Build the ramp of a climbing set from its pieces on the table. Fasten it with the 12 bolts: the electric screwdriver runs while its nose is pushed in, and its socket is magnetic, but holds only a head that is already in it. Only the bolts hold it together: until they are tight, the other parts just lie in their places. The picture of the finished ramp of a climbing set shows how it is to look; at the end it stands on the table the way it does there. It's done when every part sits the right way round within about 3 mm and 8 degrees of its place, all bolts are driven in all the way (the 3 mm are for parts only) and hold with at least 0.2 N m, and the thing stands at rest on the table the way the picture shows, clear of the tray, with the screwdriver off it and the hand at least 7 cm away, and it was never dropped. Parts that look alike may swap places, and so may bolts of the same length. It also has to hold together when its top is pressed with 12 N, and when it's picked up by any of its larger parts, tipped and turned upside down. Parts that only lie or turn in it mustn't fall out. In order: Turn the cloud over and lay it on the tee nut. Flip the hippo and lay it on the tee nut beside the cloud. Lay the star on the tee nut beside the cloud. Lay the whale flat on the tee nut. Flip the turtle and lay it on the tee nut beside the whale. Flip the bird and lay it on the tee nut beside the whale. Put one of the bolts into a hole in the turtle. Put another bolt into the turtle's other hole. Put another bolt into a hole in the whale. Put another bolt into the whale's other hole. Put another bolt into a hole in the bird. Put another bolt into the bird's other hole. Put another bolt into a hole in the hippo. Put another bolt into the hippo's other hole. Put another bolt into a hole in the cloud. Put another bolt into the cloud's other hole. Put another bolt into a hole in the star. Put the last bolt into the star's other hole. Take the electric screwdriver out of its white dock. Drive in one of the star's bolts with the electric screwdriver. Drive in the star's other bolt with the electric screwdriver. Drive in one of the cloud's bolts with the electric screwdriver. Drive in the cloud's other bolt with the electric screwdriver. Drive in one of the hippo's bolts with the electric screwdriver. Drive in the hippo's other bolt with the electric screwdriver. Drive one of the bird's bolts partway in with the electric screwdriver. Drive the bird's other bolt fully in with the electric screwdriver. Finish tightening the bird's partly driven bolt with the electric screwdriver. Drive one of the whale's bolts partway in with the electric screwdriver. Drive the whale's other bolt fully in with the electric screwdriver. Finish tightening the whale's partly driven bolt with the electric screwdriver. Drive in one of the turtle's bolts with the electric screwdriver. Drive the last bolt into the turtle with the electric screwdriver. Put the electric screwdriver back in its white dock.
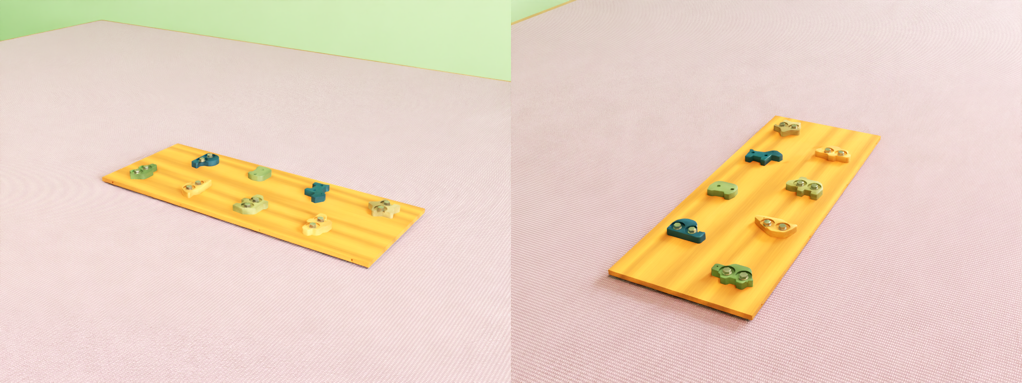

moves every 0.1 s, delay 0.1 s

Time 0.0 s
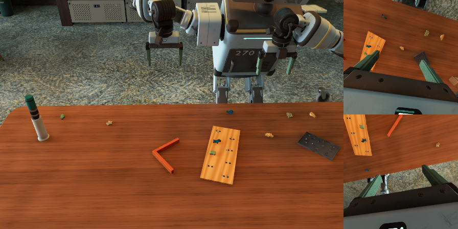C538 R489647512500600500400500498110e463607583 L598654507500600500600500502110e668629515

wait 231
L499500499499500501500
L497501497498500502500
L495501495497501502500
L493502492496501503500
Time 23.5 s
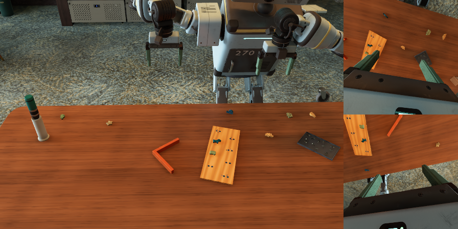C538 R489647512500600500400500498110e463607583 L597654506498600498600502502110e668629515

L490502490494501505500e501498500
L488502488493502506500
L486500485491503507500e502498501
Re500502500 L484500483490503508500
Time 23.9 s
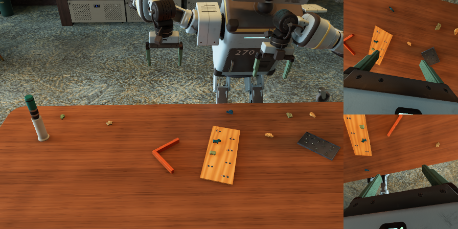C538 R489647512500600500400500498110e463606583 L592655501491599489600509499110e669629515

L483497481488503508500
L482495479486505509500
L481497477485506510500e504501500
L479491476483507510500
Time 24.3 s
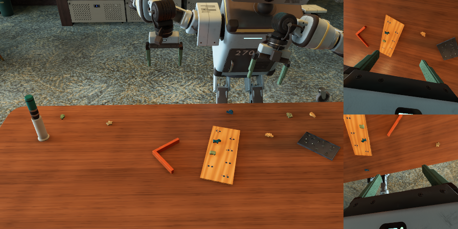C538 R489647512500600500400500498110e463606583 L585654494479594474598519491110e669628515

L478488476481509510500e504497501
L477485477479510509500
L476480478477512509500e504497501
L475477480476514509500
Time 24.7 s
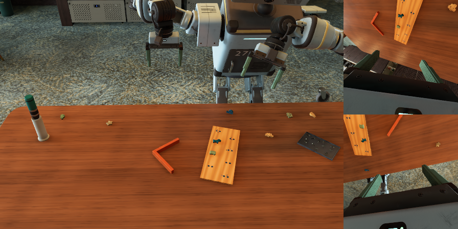C538 R489647512500600500400500498110e463607583 L574648482459577452591528469110e670628516

L475474484474515508500e505498501
L475473489473516507500e505497501
L475470495471518507500e505497501
L476471501470519505500e506498501
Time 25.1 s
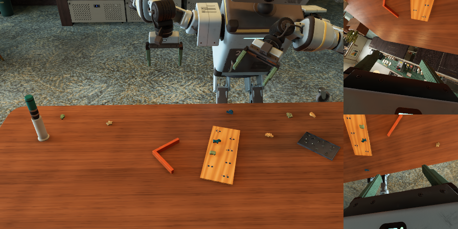C538 R489647512500600500400500498110e463607583 L563637476438549439577520439110e672626516

L478478504470518504500e505502501
Re501501500 L482491505473516503500e505505500
L487510505478514501500e506508499
L491520506482513499500e506508499
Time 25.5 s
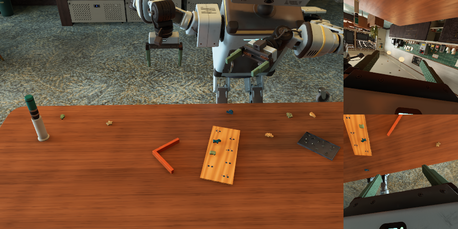C538 R489647512500600500400500498110e463607583 L554630478421520442557493418110e674627516

L492531510484514497500e506513499
Re500502500 L489522518478518496500e505511499
L486507528470523494500
L486493535462527493500
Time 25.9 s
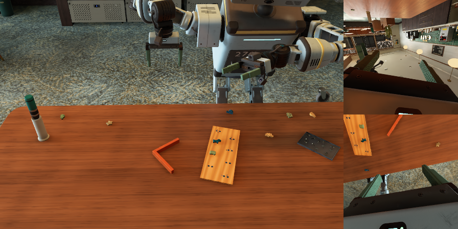C538 R489647512500600500400500498110e463607583 L550639484409509459535463414110e676631516

L489497537459527492500
L493498538457526493500
L498506538457526493500
L503514536457526492500
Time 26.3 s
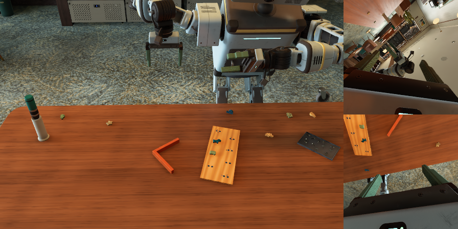C538 R489647512500600500400500498110e463607583 L546639501400505495498415447110e677633516

L507521532458525492500
L511528527459525491500
L515533521461525491500e500506499
Re500500500 L519536515463524490500e500507499
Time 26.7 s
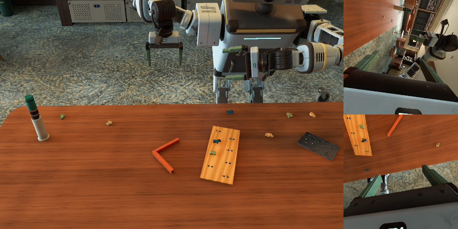C538 R489647512500600500400500498110e463607583 L550649514406524524479403513110e677634516

L523539508464524489500
L526537502466524489500e499502500
L528541498469523487500e499507499
L529536492471522487500e499503500
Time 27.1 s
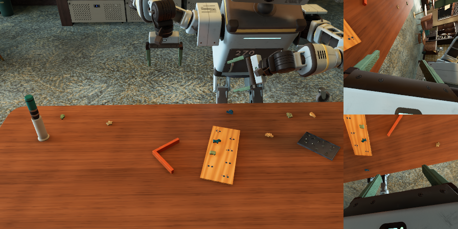C538 R489647512500600500400500498110e463606583 L560666517423554535480429567110e677636515

L532534488473521486500e499502500
L533530485476520486500e500501500
L533529483479518485500e499504499
L532522481481517485500e499502500
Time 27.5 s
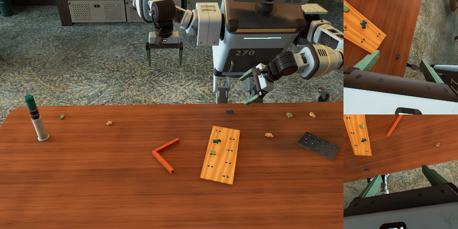C538 R489647512500600500400500498110e463606583 L574681511447580528495464593110e678638515

L531517480483516486500e499501500
L531515480485514486500e499500500
L529514482487512486500e499502500
L526508483489511487500e499501500
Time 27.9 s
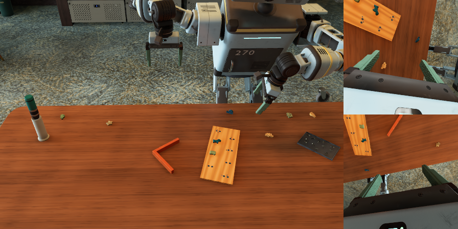C538 R489647512500600500400500498110e463606583 L588688502471594516512487598110e678639515

L525507484491510488500e499501499
L522505485492509489500e499501499
L519502487494507490500
L516501490495505492500e499500500
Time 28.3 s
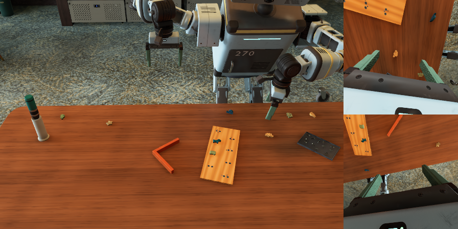C538 R489647512500600500400500498110e463607583 L598691495489599506526497597110e678640515

L514502492496504493500
L510501494497503495500e499502500
L507500496498502496500
L504500498
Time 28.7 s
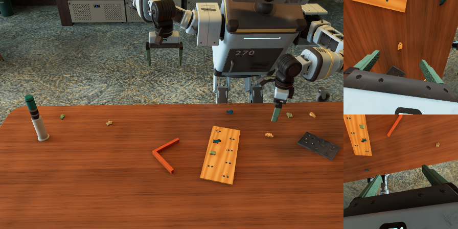C538 R489647512500600500400500498110e463606583 L604691492498600500531500595110e678640515

L501500499500501499500
hold
hold
hold
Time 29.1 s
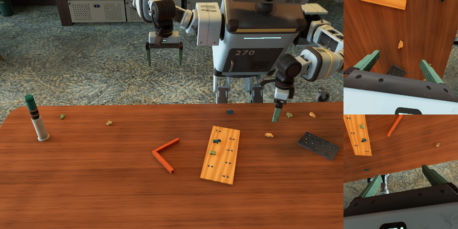C538 R489647512500600500400500498110e463606583 L604691491500600500532500595110e677640515

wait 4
R500501499499501500500
R501501497498501499500
R501502495497502498500
R501503493495503498500
R502504491494503497500
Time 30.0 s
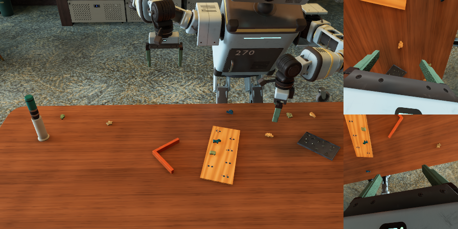C538 R489648511501600497400501500110e462607583 L604691491500600500532500595110e677640515

R503504490493503496500
R503504488492504496500e497506504
R503504486491505495500
R505502484490506494500e496508504
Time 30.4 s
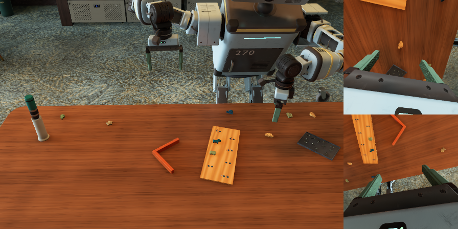C538 R490649507505599488400506504110e461610584 L604691491500600500532500595110e677640515

R506502482489506493500
R506502481488506492500e495512505
R507501480487507490500
R509498479486507489500e495516505
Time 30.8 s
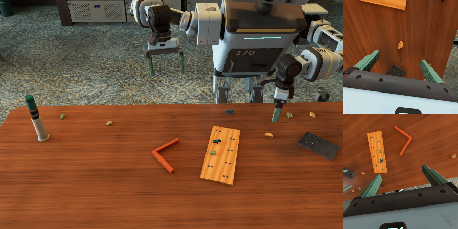C538 R493650499514594470402518512110e459614586 L604691491500600500532500595110e677640515

R511495478485507489500
R512493477484506488500e495517503
R513491477484506486500
R515488478484506484500e495520502
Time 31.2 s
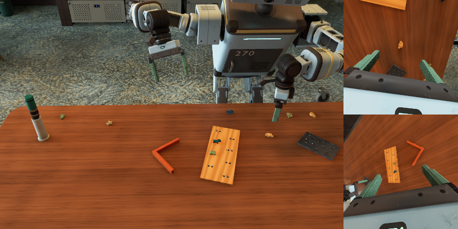C538 R497649489524582448408537515110e457621588 L604691491500600500532500595110e677640515

R517485478483505483500e495520502
R518480479482504481500e496522500
R520477482482503480500
R521473485483502479500e497525497
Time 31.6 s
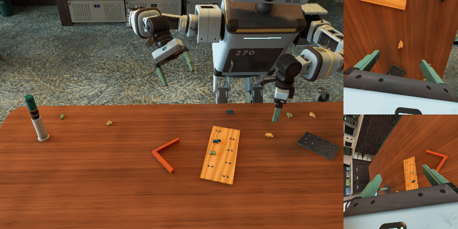C538 R504642479538558427422562509110e455629588 L604691491500600500532500595110e677640515

R522468488482501478500
R522466492481500478500
R521464495478498480500e500527493
R518462498474497488500
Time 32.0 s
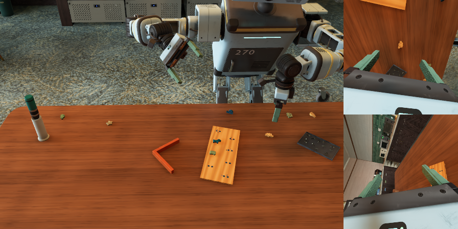C538 R514629474549522416446584490110e454639587 L604691491500600500532500595110e677640515

R512469500472498502500
R505480500473502515500
R500489499475506522500
R498493498476507526500
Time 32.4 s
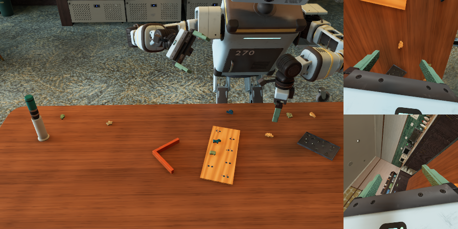C538 R519616473552488415446573457110e455649583 L604691491500600500532500595110e677640515

R497494497476508528500e500502498
R498494498476509529500
R500494499477509528500
R502492501476509528500e502506496
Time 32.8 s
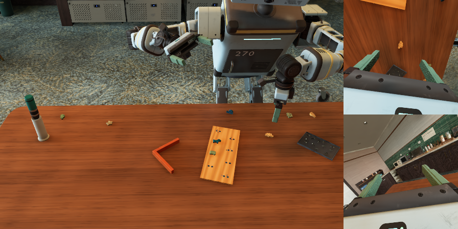C538 R518613472549479415419526447110e455651582 L604692491500600500532500595110e677641515

R506491503475507527500
R513490506473504527500
R522490510470501526500
R532491517468496525500
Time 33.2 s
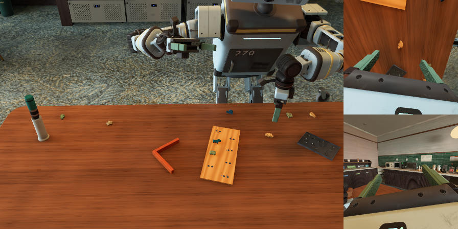C538 R520610473550470419414477455110e456654580 L604691491500600500532500595110e677640515

R541495523467491526500e506509484
R547501528466488526500
R551510531466486527500
R551519532466485527500
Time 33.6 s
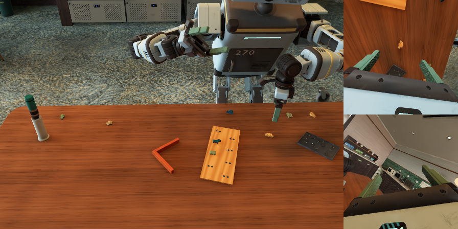C538 R535606481570459442436428473110e459658573 L604691491500600500532500595110e677640515

R547526532467485527500e507498478
R543534531469485528500
R538539530470484528500
R532544526471483528500e510493478
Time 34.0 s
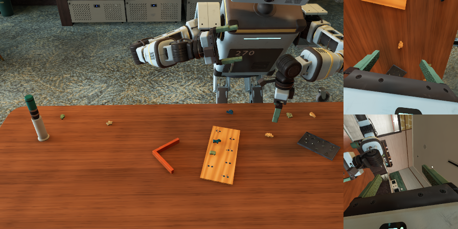C538 R559618497596478482480403511110e462659563 L604692491500600500532500595110e677640515

R524548521473483528500
R516549517474483528500e509489480
R509550513476483527500e509487481
R502547509477484527500
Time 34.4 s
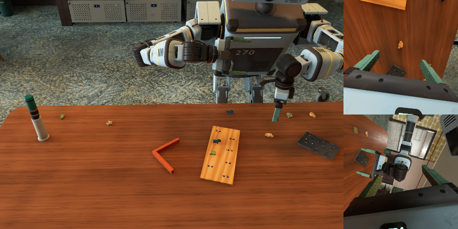C538 R571638506598518509512414550110e466656553 L604691491500600500532500595110e677640515

R495545504479485527500e509486484
R490542500481485526500
R485536496483486526500e509484486
R482532493484487525500
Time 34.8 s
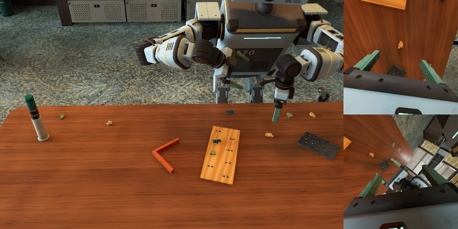C538 R569658508579559518525443578110e470650546 L604691491500600500532500595110e677640515

R479526491486488524500e508483489
R477522490488489523500
R476516489489491522500e507484491
R477513489491492520500
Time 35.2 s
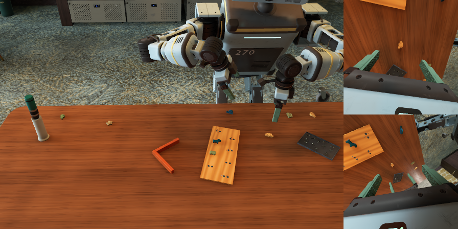C538 R560670505549586514525471592110e474644541 L604691491500600500532500595110e677640515

R477508489492493519500e506487494
R479504489493494517500
R481503490494495515500
R483502492495496513500e504491497
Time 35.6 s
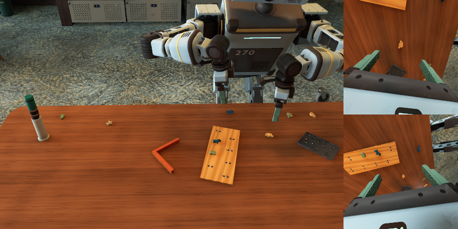C538 R550674500521598506520489597110e476638538 L604691491500600500532500595110e677640515

R486499493496497511500 Le501502500
R489499495497497509500e503492498
R491501496498498507500 Le501503500
R494498496498499504500e501494500
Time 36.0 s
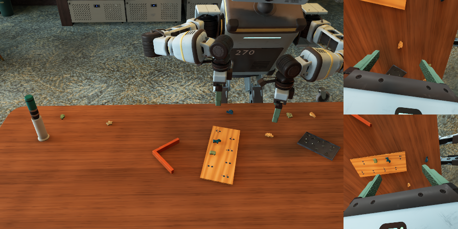C538 R544675497504600502516498599110e478635537 L604692491500600501532499595110e677640515

hold
hold
hold
hold
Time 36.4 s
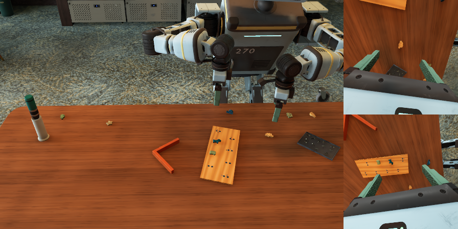C538 R542674496500600500515500599110e478634537 L604691491500600500532500595110e677639516

R500499500
hold
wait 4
R498500501500500498500 L500502500500500500460
R494500502500500494500 L500507500500500500460
